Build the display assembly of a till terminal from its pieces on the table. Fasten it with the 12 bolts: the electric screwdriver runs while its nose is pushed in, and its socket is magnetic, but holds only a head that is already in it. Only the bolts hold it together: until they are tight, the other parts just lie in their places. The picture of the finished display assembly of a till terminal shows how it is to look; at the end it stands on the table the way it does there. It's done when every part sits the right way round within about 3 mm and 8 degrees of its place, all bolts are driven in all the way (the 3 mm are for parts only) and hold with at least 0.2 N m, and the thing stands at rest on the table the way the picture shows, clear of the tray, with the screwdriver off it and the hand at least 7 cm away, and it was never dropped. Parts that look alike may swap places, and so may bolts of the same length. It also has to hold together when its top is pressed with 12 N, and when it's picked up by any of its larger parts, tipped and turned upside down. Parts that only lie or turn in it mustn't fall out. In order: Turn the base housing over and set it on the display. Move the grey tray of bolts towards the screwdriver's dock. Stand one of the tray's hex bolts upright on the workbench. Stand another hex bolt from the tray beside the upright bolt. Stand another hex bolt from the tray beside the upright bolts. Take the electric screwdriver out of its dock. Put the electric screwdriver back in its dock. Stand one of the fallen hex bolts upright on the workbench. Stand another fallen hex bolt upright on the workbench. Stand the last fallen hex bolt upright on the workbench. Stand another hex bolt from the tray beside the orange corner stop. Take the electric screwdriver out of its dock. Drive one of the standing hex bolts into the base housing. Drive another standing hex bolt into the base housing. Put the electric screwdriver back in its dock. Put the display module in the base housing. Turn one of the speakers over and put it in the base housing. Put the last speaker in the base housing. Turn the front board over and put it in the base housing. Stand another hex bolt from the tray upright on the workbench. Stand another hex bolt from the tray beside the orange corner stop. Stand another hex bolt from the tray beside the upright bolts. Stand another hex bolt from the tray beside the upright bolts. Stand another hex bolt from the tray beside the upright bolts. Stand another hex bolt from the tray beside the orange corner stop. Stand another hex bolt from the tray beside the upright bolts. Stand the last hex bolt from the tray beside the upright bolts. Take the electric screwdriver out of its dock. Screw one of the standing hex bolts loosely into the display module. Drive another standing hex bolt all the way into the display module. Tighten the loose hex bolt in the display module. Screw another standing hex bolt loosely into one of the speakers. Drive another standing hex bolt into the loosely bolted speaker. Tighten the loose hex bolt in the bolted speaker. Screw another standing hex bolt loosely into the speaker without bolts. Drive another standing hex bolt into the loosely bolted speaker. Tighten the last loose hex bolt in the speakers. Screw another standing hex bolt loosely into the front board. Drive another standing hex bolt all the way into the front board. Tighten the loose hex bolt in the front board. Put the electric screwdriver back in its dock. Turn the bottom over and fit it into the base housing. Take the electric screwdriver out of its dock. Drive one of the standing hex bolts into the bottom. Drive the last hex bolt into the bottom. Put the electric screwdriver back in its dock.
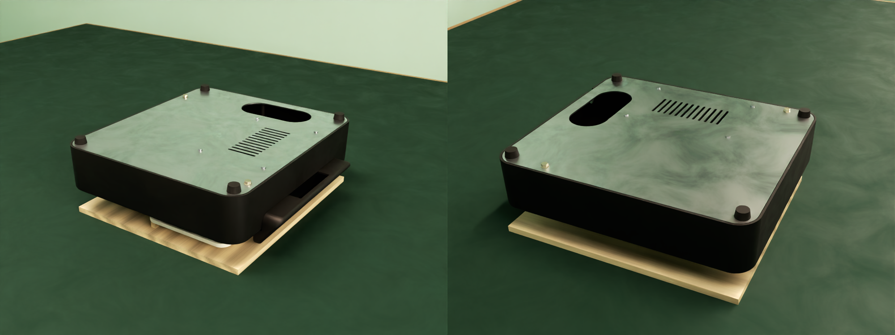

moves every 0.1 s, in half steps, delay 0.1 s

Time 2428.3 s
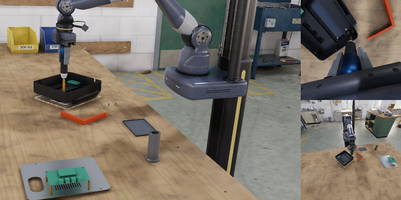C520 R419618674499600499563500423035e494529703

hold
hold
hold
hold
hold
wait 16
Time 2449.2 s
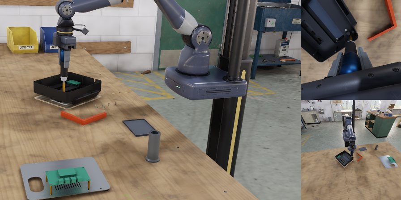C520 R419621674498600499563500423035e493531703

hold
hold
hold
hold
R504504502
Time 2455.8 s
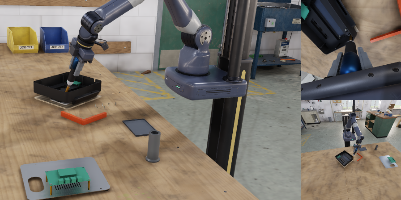C520 R431624664466591524556540428035e507523692

R502484502
R500478502500500500500
R492470510492500492500
R482466518486500482500
R473460523483500478500
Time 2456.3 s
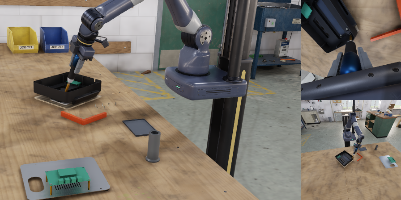C520 R431620665468592523557538427035e508521693

R471460523483500478500
R471462523482500480500
R473462523482502480500
R473464525485502478500
R473468523484500480500
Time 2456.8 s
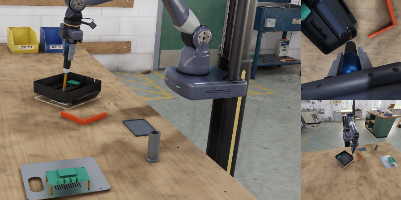C520 R423610671489599507562512423035e501523701

R484480516488498488500
hold
R502496500500500500500
hold
hold
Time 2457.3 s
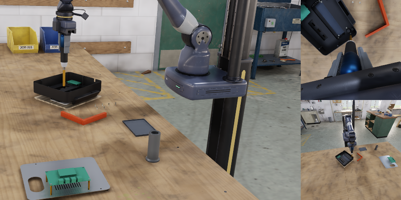C520 R419606674499600499563500422035e496527704

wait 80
R502498504
R506500510500496500500
R512504516500492500500
R515514524500490500500
R515526530500488500500
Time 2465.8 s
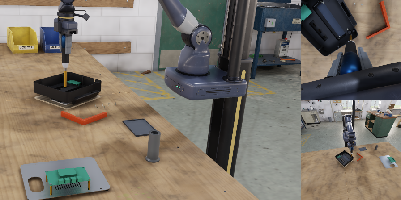C520 R420607676499600499566500425035e497526705

R515534528500490500500
R514534520500492500500
R510526510500494500500
R506518504
hold
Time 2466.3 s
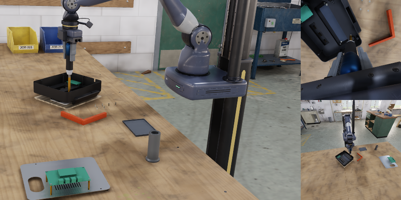C520 R423616681499600499572500430035e497524707

hold
hold
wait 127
R502500500
R502506500
R502508500
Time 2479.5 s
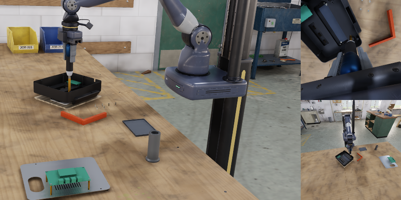C520 R423617681499600499572500430035e497525707

R502508502
R502506502
R502504502
R502502500
R502502500
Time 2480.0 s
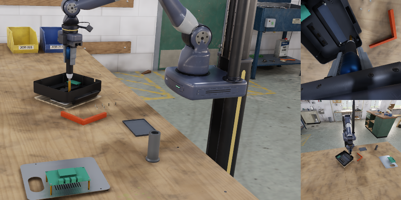C520 R424620681499600499572500430035e496525707

R502504502
R500506502
R500508502
R500508502
R502510502
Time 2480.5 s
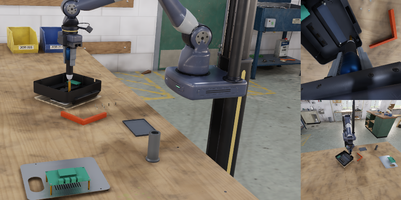C520 R423621681500600499572500430035e496526707

hold
R502508502
R504508502
hold
hold
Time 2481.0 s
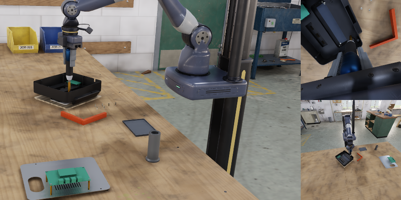C520 R423622681499600499572500430035e496526707

hold
hold
hold
hold
hold
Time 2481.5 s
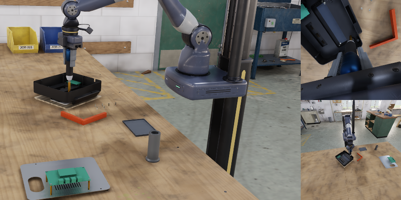C520 R423622681499600499572500431035e496526707

hold
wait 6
R504506502
hold
hold
hold
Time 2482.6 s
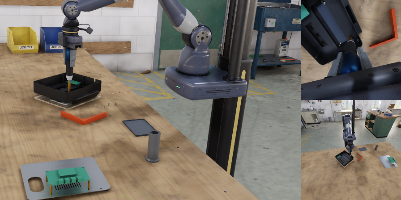C520 R424622681499600499572500430035e496526707

hold
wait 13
R502502506498500498500
R500500510494500496500
R498500516488500494500
R495502522484500494500
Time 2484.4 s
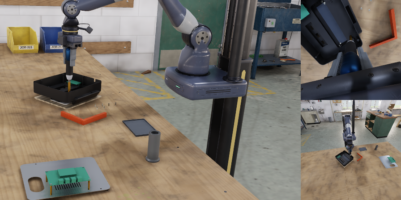C520 R423621682500600497572498431035e496526708

R491504528480502492500
R489506532476502489500
R489510534476500489500
R491510532476500489500
R489510530478500489500
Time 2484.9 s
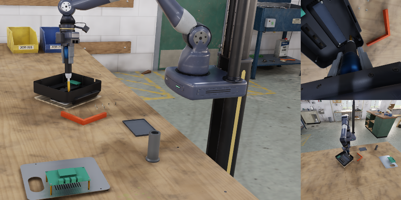C520 R420622689508597477571478433035e491529716

R489510526480500492500
R493508522484500494500
R496504516490500496500
R498498508
R502490506500500500500
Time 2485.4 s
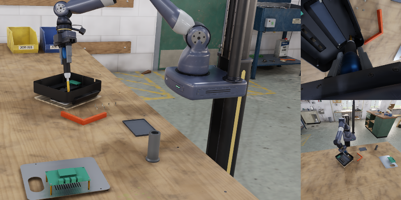C520 R418624695515590460568461438035e485535724

R504480502
R506472496502500502500
R508464484512500506500
R513458474522500511500
R517458470526500511500
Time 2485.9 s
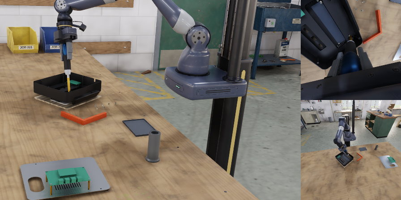C520 R418619694513592464569465437035e488531722

R515460470526500511500
R515464468526500511500
R515466466526500511500
R515468466526500511500
R513472470522500509500
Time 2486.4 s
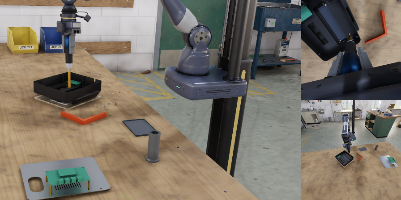C520 R422609685503599488571489431035e497523713

R506482482512500506500
hold
hold
hold
hold
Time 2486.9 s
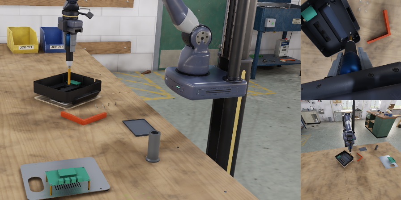C520 R423606681499600498572500430035e500521708

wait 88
R506496502500502500500
R516496502500506500500
R530496501500516500500
R554494499500530500500
R576492500500542500500
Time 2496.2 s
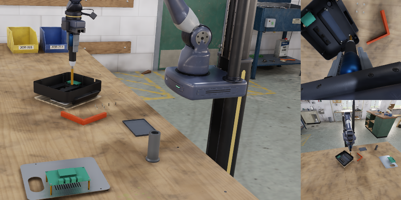C520 R428606681498600498565500424035e503519709

R590490502500552500500
R594494502500558498500
R590504498500554498500
R582518498500548498500
R562538498500536498500
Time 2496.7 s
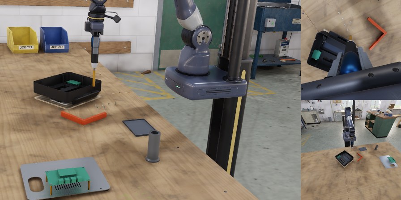C520 R452606680498600499521500402035e519508711

R542556499500524500500
R522568501500512500500
R506564502
R502546502
R502524502
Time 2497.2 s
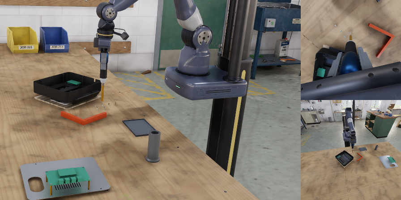C520 R459623680498600500506500400035e519509709

hold
R500500502
hold
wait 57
R506498500
R510500500
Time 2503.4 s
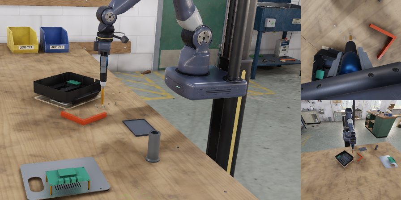C520 R459625680498600500506500400035e517510708

R512500500500498500500
R512502502
R508504502
R504504502
R502502502
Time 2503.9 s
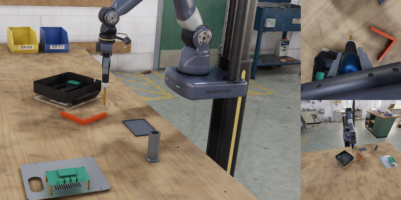C520 R462626680498600500507500400035e518510708

R500502504
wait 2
R502496502
hold
R502498502
hold
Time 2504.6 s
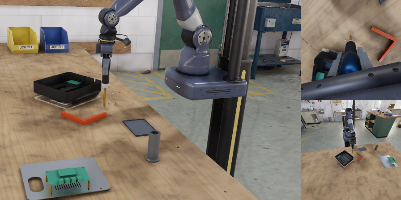C520 R462627680498600500507500400035e517510708

hold
hold
hold
hold
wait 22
R500494500
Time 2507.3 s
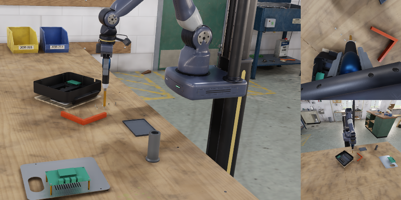C520 R462627680498600500507500400035e517510708

hold
hold
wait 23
R500502502
hold
R502500502
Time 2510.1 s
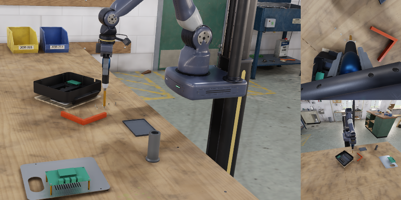C520 R462628680498600500507500400035e517510708

hold
hold
hold
hold
hold
hold
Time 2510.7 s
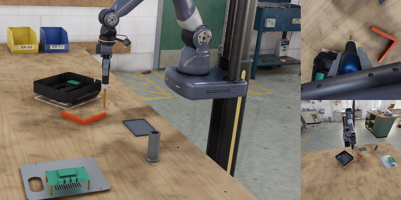C520 R462628680498600500507500400035e517510708

hold
hold
hold
hold
hold
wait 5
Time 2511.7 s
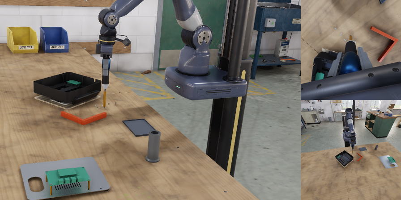C520 R462628680498600500507500400035e517510708

hold
R500500500
hold
R502498502
R502494504
R502486502
R500468502
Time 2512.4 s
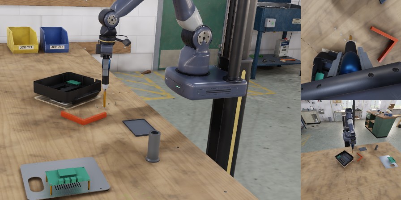C520 R462628680498600500507500400035e517510708

R502446502
R504434502
R506430502
R504448502
R502476502
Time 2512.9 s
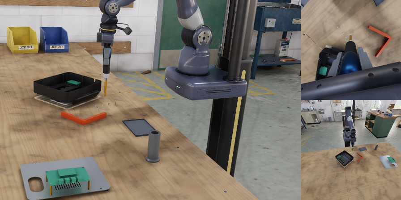C520 R462614680498600500507500400035e524506711

hold
hold
hold
hold
hold
hold
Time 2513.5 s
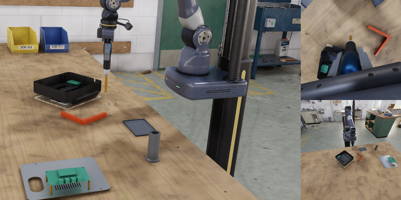C520 R462612680498600500507500400035e526505712

hold
hold
hold
hold
hold
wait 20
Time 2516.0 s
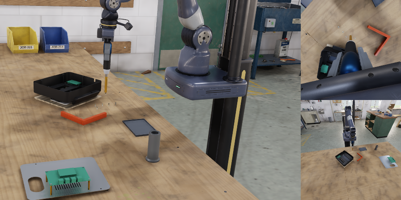C520 R462612680498600500507500400035e526505712

hold
hold
hold
hold
hold
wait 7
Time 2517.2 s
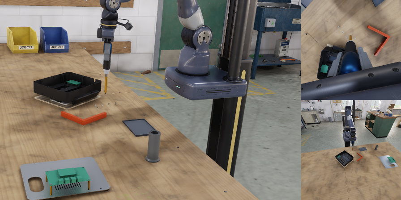C520 R462612680498600500507500400035e526505712

hold
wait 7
R500496502
R500488502
R498478506
R490472520
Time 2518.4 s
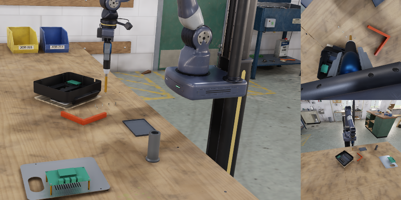C520 R462611681498600500507500400035e526505712

R479474534
R467480551
R456488567
R450494577
R448496581
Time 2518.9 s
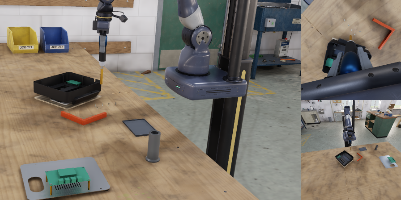C520 R455606691498600500507500400035e525505717

R454498577
R462500567
R473500547
R483498526
R494498510
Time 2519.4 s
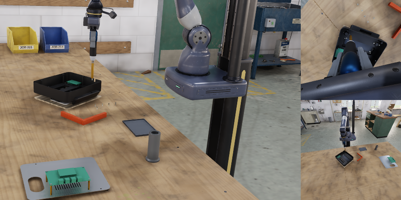C520 R443606710498600500507500400035e518507722

hold
hold
hold
hold
hold
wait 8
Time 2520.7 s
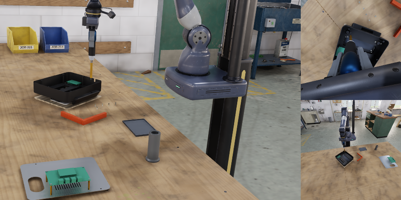C520 R442606711498600500507500400035e517507723

hold
hold
hold
hold
hold
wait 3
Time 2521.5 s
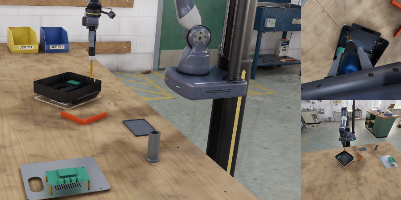C520 R442606711498600500507500400035e517508723

hold
hold
hold
hold
hold
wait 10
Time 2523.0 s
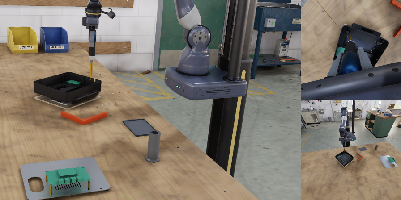C520 R442606711498600500507500400035e517507723

hold
hold
hold
hold
hold
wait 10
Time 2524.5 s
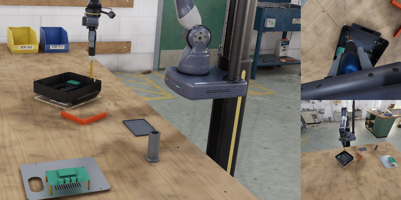C520 R442606711498600500507500400035e517507723

hold
hold
hold
hold
hold
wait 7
